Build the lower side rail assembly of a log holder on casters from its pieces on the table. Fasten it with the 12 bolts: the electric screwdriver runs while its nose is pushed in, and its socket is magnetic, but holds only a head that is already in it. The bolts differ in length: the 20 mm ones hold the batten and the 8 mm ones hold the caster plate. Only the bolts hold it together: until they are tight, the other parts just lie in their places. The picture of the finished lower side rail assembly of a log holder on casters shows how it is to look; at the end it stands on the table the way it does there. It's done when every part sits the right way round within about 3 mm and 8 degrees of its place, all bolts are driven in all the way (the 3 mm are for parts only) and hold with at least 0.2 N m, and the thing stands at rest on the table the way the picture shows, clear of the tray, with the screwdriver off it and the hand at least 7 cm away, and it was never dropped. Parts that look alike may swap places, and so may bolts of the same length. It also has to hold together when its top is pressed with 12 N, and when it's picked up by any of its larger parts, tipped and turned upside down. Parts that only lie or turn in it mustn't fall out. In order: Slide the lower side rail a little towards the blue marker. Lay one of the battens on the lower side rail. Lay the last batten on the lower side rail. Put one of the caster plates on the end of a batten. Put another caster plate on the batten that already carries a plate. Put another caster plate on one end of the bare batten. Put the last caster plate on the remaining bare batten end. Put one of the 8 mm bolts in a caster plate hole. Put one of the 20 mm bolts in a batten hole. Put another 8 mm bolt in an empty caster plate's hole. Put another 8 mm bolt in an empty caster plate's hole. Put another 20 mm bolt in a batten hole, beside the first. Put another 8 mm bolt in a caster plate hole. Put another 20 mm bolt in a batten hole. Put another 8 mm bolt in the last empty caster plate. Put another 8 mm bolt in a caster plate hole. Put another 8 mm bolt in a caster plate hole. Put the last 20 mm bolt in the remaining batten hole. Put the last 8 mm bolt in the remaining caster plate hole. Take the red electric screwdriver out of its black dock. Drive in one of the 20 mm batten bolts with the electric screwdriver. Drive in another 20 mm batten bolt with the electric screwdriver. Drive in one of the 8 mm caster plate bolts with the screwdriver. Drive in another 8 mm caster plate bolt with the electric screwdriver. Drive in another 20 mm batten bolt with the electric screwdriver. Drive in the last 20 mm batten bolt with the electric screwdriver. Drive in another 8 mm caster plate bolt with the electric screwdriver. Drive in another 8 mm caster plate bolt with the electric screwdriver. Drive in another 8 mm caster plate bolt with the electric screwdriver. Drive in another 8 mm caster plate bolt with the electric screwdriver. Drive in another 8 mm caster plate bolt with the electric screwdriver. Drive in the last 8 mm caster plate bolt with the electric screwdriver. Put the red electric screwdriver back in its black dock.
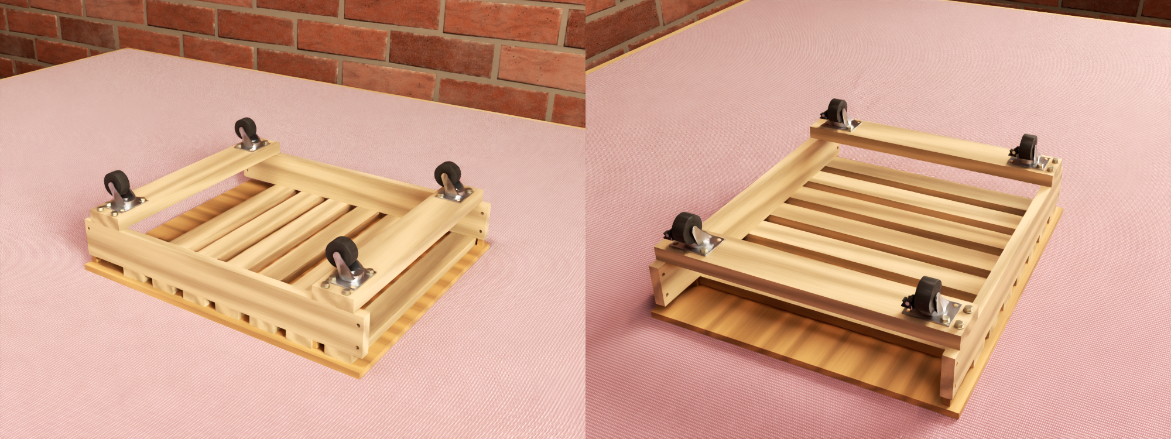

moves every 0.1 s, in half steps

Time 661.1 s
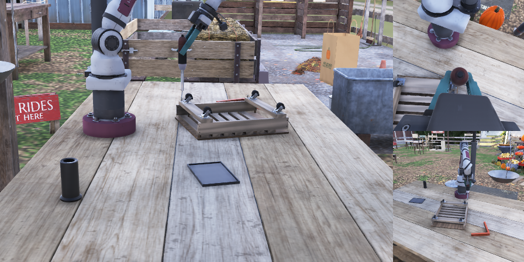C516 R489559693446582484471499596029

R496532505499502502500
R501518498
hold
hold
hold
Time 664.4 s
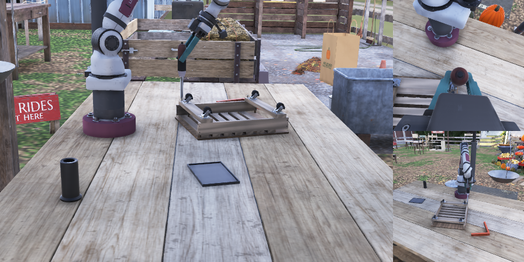C516 R488566693445582484472500596029

R500504500
R500506500
R500508500
R500508500
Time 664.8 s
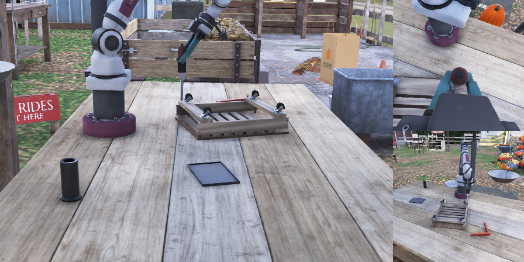C516 R488567693445582484472500596029

R500506500
R500506500
hold
R500506500
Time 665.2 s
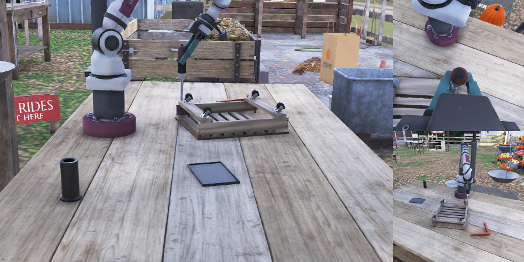C516 R488568693445582484472500596029

R500508500
R500510500
hold
hold
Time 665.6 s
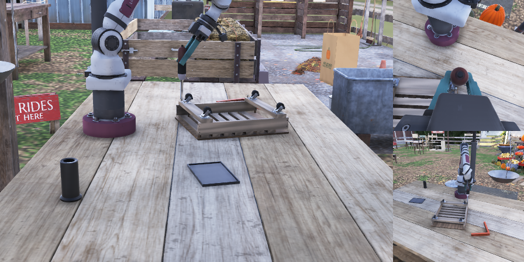C516 R489568693445582484472500596029

hold
hold
hold
hold
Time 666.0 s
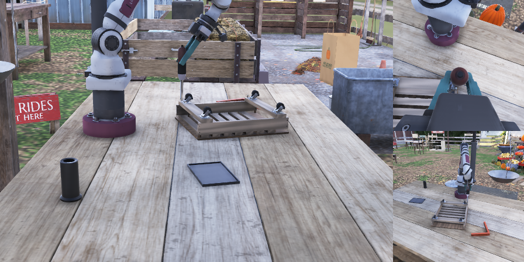C516 R489568693445582484472500596029

R500506500
R500508500
hold
R500508500
